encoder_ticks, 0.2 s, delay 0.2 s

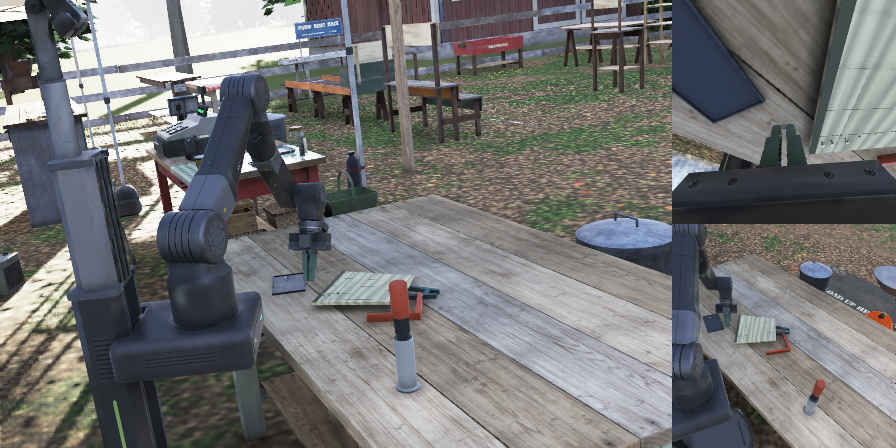R joints -70 60 82 0 61 -2, 270 397 52, -13 -37 -92, 95 -31 -1, 6. Torso joints 491. Base. Camera 412 -1543 740, -3 96 -27, 99 -1 -11
1247,2727,2981,2043,2747,2030,6,491,0,0,2048

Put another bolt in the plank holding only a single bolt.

1299,2649,3135,2017,2497,1887,6,491,0,0,2048
